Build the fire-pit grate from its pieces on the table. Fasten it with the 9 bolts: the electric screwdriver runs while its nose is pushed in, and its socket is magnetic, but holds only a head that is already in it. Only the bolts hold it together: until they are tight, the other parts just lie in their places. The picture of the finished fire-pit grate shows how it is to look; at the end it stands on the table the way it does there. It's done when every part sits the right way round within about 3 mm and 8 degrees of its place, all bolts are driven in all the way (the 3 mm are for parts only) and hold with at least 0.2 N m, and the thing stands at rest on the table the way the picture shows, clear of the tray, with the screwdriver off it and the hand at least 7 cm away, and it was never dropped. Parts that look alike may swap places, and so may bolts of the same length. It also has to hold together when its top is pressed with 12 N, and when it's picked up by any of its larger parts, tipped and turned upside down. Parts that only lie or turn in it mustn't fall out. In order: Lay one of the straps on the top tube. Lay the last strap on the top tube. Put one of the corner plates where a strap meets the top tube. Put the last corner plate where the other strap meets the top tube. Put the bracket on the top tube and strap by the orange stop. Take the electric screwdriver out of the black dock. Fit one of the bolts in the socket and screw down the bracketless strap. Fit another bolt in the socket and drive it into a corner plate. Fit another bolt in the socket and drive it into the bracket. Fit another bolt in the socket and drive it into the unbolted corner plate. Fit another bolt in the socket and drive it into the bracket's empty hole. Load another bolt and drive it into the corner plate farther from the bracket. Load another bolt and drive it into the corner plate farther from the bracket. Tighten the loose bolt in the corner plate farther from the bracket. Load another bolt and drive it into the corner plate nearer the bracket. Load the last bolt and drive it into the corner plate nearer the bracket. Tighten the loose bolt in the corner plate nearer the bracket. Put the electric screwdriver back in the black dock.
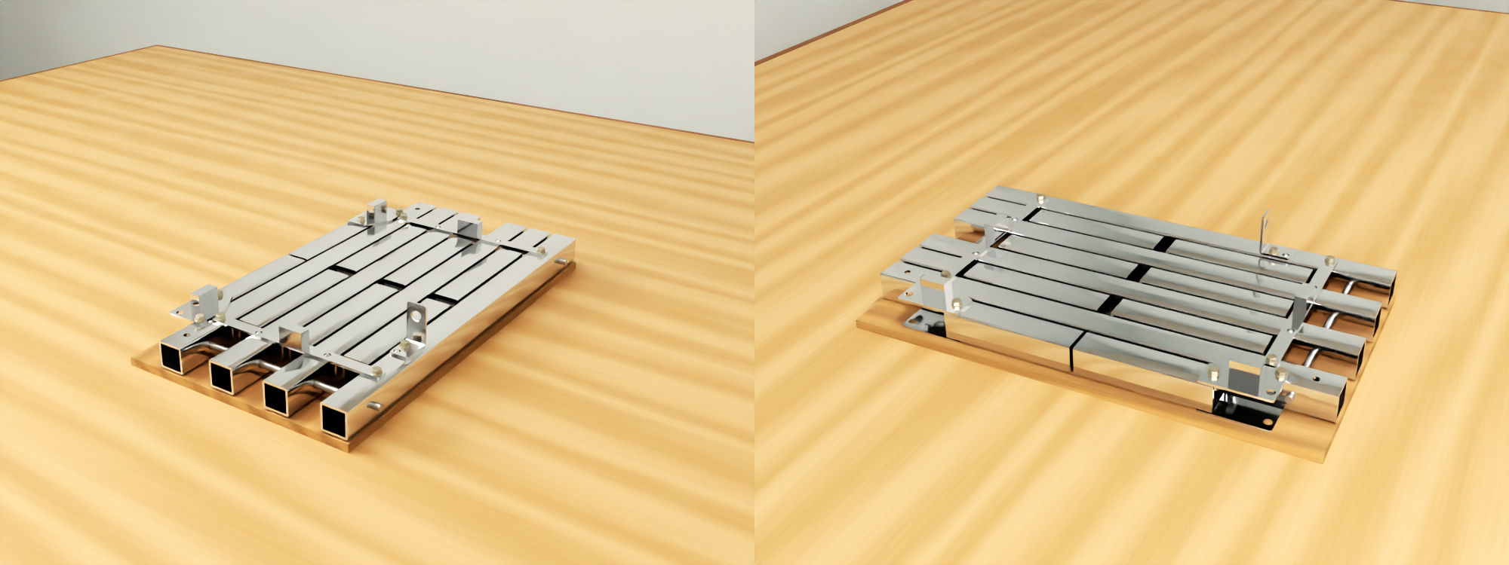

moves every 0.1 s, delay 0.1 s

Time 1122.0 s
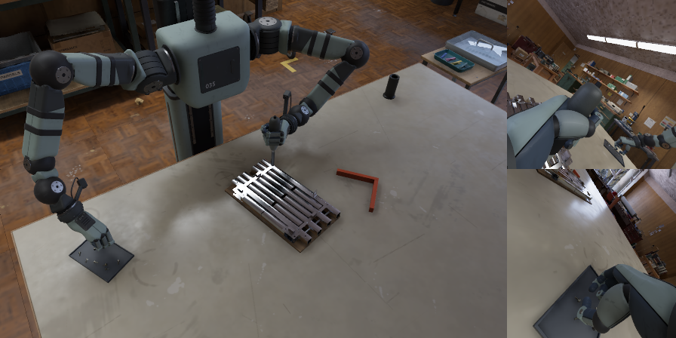C545 R404732403500600500588500453004t514527590i515552592m505536562r491534555e389629453 L509696474405490470469510594000t531446586i516472562m505473561r493476557e588670546

hold
Lm500491485
L501504501
Lr498489485
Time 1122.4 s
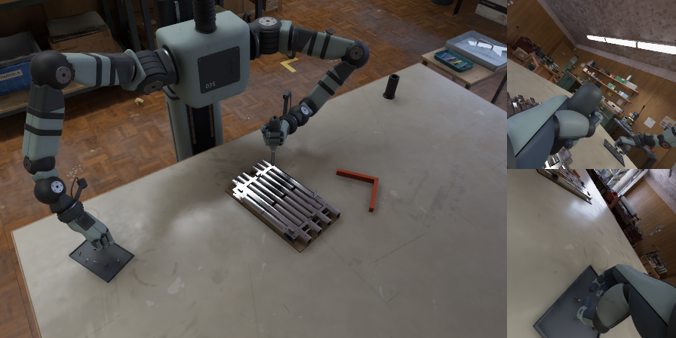C545 R404732403500600500588500453004t514527590i515552592m505536562r491534555e389629453 L509696474405490470469511594000t531446586i516472562m505473561r493476558e588670546

hold
L502504501
hold
Lm500490485
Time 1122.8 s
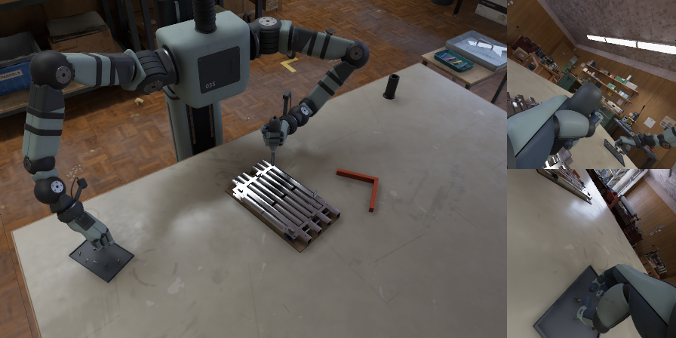C545 R404732403500600500588500453004t514527590i515552592m505536562r491534555e389629453 L509696474405490470469510594000t531446586i516472562m505473561r492476557e588670546

L501504501
hold
hold
L502504502r499489485
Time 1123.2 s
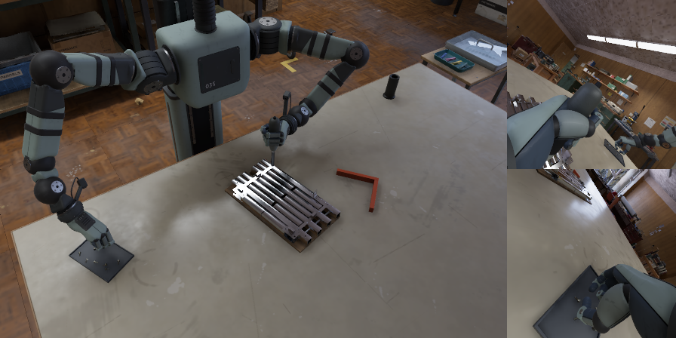C545 R404732403500600500588500453004t514527590i515552592m505536562r491534555e389629453 L509696474405490470469510594000t531446586i516472562m505473561r492476557e588671545

hold
Lm499491485
L501504501i501491482
hold
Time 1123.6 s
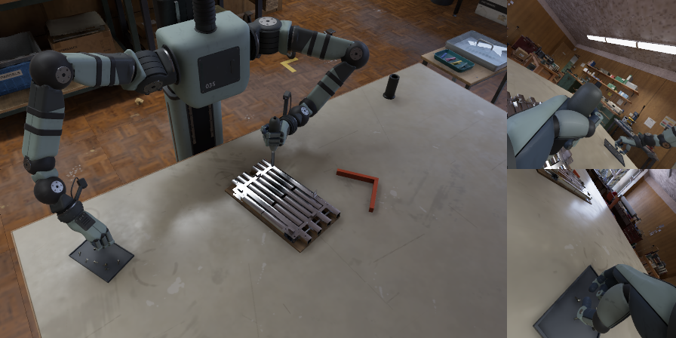C545 R404732403500600500588500453004t514527590i515552592m505536562r491534555e389629453 L509696474405490470469511594000t531446586i516472562m504473561r492476557e588671545

L501505501
Lr500489486
Lm500491485
hold
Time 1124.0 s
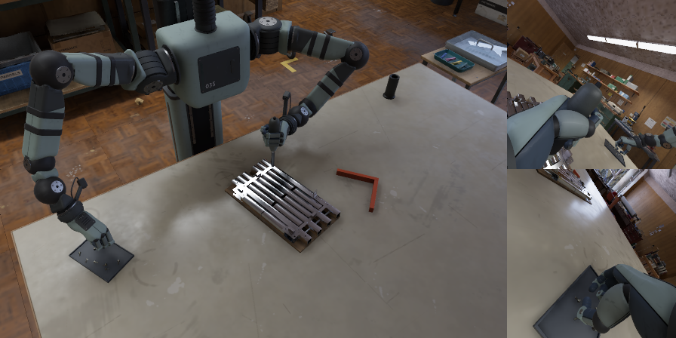C545 R404732403500600500588500453004t514527590i515552592m505536562r491534555e389629453 L509697474405490469468511594000t530446586i516472562m504473561r493476557e588671545

hold
hold
Lm501490485
Lr499489485
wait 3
Li502491483e496495484
Re498501500
hold
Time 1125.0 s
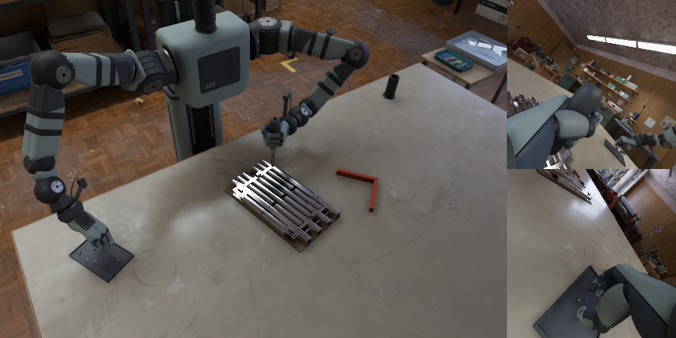C545 R404732403500600500588500453004t514527590i515552592m505536562r491534555e389630453 L509697474405491470469510594000t531446586i516472562m505473561r493476558e587668541

hold
L502505502
Lm500490485r498489485
L501502501
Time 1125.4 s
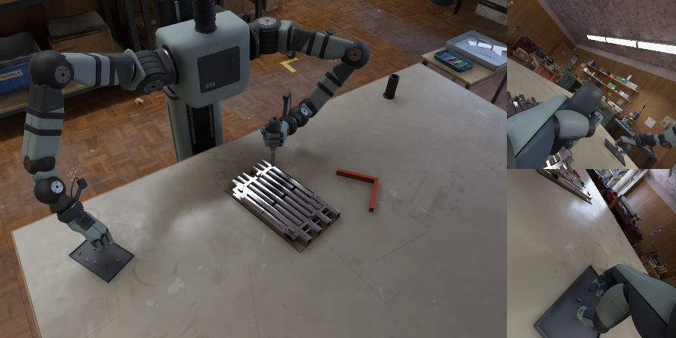C545 R404732403500600500588500453004t514527590i515552592m505536562r491534555e389629453 L509697474405490470469511594000t531446586i516472562m505473561r493476558e587668541

L501500501
L501499502
L501499502
L501499502
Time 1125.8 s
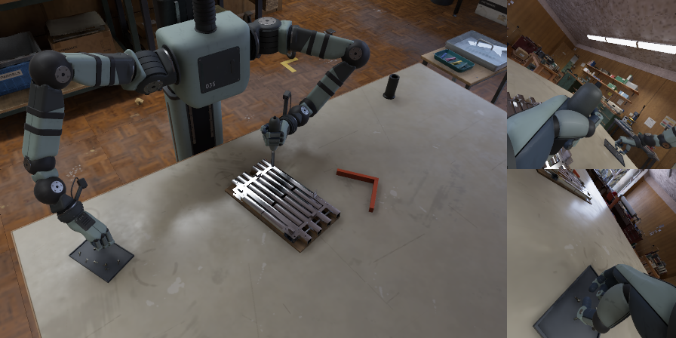C545 R404732403499600500588500453004t514527590i515552592m505536562r491534555e389629453 L509696474405490470469510594000t531446586i516472562m505473561r492476557e587667541

L501499502m499490485
L501498502r499489485
L501497501
L501495501
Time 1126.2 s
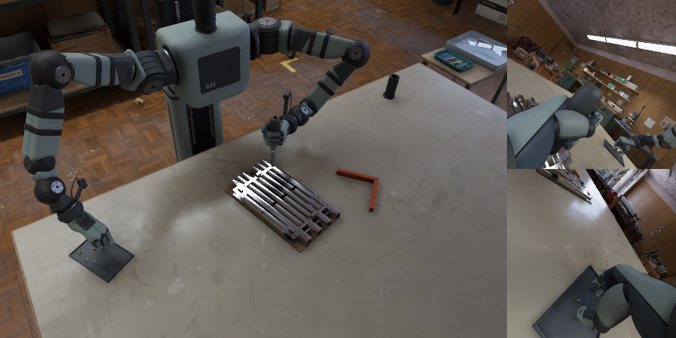C545 R404732403499600500588501453004t514527590i515552592m505536562r491534555e389629453 L509696474405490470469510594000t531446586i516472562m504473561r492476557e587667542

L500493501
L500492502m501490485r500489485
L500494502
hold
